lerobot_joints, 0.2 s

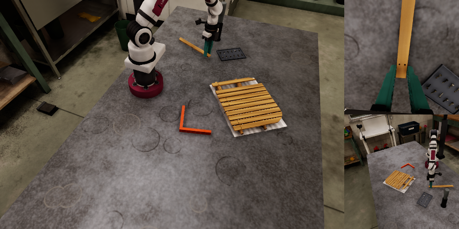R joints -56 39 108 -10 38 70, 217 322 41, 0 0 -100, 42 91 0, 21. Camera 403 -648 745, -23 56 -79, 93 38 0
{"j1.pos": -55.9, "j2.pos": 39.1, "j3.pos": 108.2, "j4.pos": -9.7, "j5.pos": 37.9, "j6.pos": 70.4, "grip.pos": 27}

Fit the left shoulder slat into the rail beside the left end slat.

{"j1.pos": -51.7, "j2.pos": 36.5, "j3.pos": 109.0, "j4.pos": -10.9, "j5.pos": 40.5, "j6.pos": 79.0, "grip.pos": 23}
